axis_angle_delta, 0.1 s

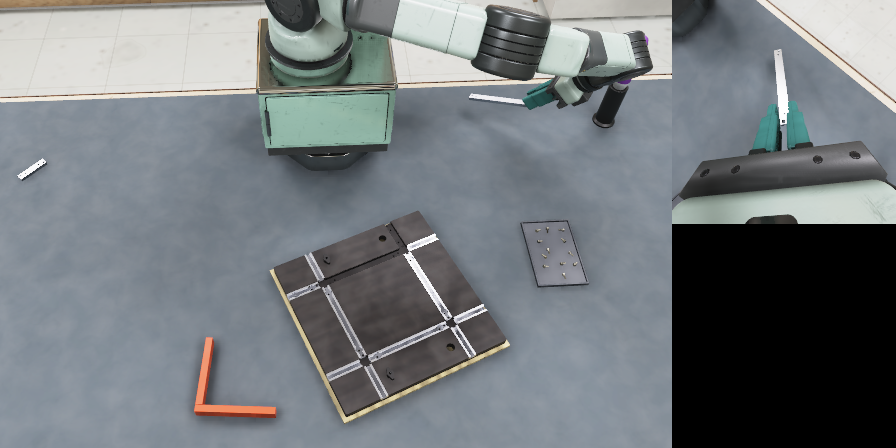R 2 433 99, -37 -50 -79, -81 59 0, 13. Camera 1001 -31 1071, -58 3 -81, 5 100 0

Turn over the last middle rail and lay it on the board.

position: 0.3 0.1 2.7; rotation: 0.80 -0.60 0.00 9.0; gripper: 1.1
